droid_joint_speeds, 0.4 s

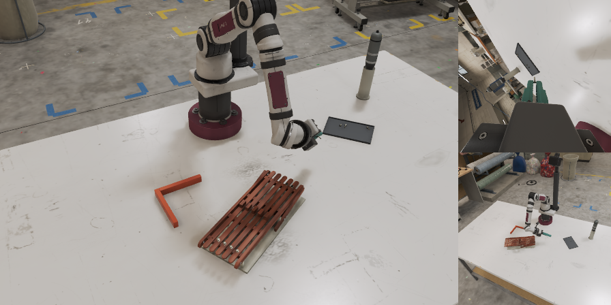R joints 1 49 105 24 88 -56, 292 171 98, -42 74 -53, -30 -66 -69, 6. Camera 1057 -483 827, -69 35 -63, 45 89 0

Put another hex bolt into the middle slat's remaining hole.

[0.43, 0.07, 0.21, 0.32, 0.03, 0.29, 1.00]
